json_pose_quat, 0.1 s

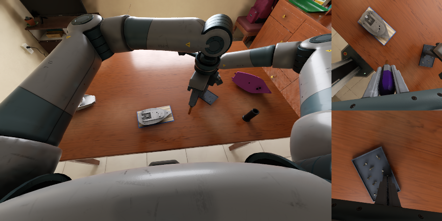R 618 -311 15, 0 1 -100, -12 99 1, 2. L 403 -154 264, 0 0 -100, 84 -55 0, 29. Base. Camera 123 -9 679, 50 -5 -86, -9 -100 0
{"right": {"position": [0.618, -0.311, 0.015], "rotation": [0.002, 0.062, -0.998, -0.003], "gripper": 0.002}, "left": {"position": [0.403, -0.154, 0.264], "rotation": [0.001, -0.879, -0.477, -0.001], "gripper": 0.029}, "base": [0.000, 0.000, 0.000]}

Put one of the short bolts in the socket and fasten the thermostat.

{"right": {"position": [0.618, -0.311, 0.016], "gripper": 0.004}, "left": {"position": [0.404, -0.154, 0.265], "rotation": [0.001, -0.881, -0.473, 0.000], "gripper": 0.019}}
